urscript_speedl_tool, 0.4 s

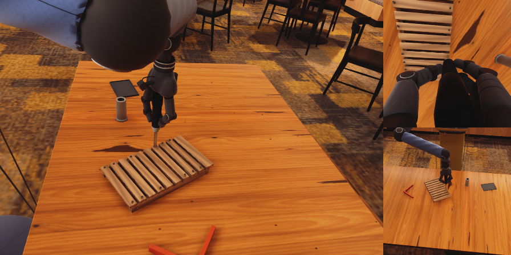R -50 559 806, -5 100 0, -63 -3 78, 15, tips 0 -19 174, 15 23 178, -15 13 175. Base. Camera 708, 6 58 81, 100 -10 0

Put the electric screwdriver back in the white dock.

speedl(in_tool([0.000, 0.000, 0.000, 0.00, 0.00, 0.00]), a=5)
rq_move(255)
set_thumb([0.000, 0.000, 0.000])
set_index([0.000, 0.000, 0.000])
set_middle([0.000, 0.000, 0.000])
set_base([0.000, 0.000, 0.000])
